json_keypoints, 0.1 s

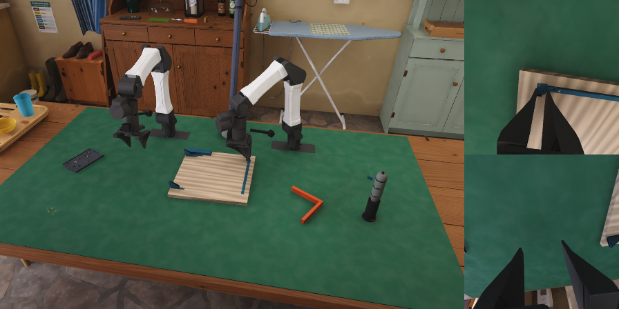R 342 -327 119, 25 0 -97, 0 100 0, 60. L 223 116 37, 0 0 -100, 100 -1 0, 15. Camera 1441 267 916, -80 -15 -58, -18 98 0
{"right": {"points": [311.9, -326.7, 234.9, 341.8, -367.0, 118.8, 341.9, -287.0, 118.6]}, "left": {"points": [222.9, 116.2, 157.4, 240.1, 115.6, 37.3, 205.3, 116.0, 37.4]}}

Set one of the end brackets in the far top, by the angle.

{"right": {"points": [311.8, -326.7, 234.7, 341.7, -367.1, 118.6, 341.8, -286.8, 118.4]}, "left": {"points": [222.7, 116.0, 157.4, 237.8, 115.6, 37.4, 207.6, 115.9, 37.4]}}
